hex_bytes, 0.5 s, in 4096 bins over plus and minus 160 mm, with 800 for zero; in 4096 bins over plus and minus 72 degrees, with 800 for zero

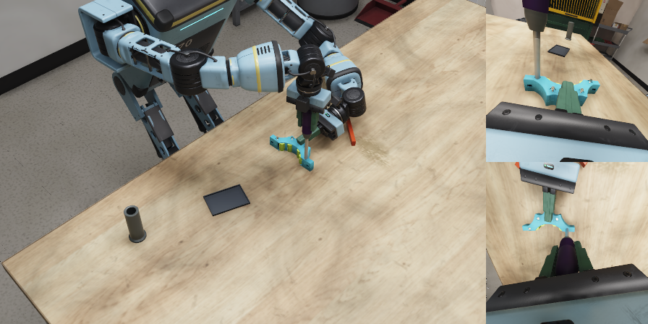R 140 1083 1238, 1 100 0, 85 -1 -53, 29. L 132 1205 1304, -81 24 -53, -54 1 84, 0. Base. Camera 1251, -3 70 71, 100 4 0

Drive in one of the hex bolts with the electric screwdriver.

7FE80B80C800800800FFF800800800800800800FFD800800800
